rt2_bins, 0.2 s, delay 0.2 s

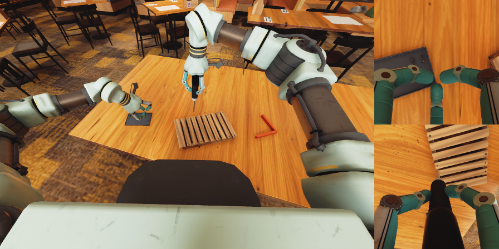R 566 -20 236, -1 2 -100, -87 49 2, 22, tips 0 -17 146, 23 9 146, -13 9 146. L 557 240 88, 37 -28 -89, 22 -90 38, 12, tips 0 14 133, 12 -7 133, -12 -7 132. Base. Camera 100 4 602, 58 1 -81, 2 -100 0

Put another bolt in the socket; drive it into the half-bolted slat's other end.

0 128 128 121 128 128 128 242 128 128 128 128 128 128 128 128 128 136 137 118 131 151 178 235 128 128 128 128 128 128 128 128 128 128 128 128
